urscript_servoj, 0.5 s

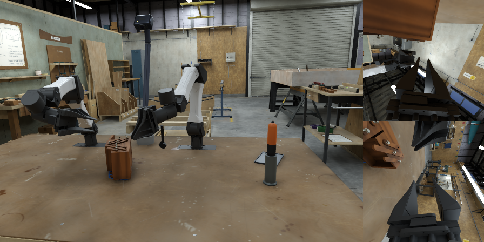R joints 13 40 61 36 21 38, 500 -26 221, 3 97 -25, -13 26 96, 40. L joints 17 -8 138 -27 62 -8, 442 109 160, 69 -69 -20, 71 70 3, 19. Camera 1331 450 419, -96 -17 -21, -17 99 -3
servoj([0.2252, 0.6914, 1.0610, 0.6254, 0.3603, 0.6620]) # right
rq_move(118) # right
servoj([0.2929, -0.1416, 2.4128, -0.4684, 1.0908, -0.1438]) # left
rq_move(191) # left

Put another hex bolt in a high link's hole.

servoj([0.0523, -0.5251, 2.5971, -0.1279, 1.0725, -0.2565]) # left
rq_move(201) # left
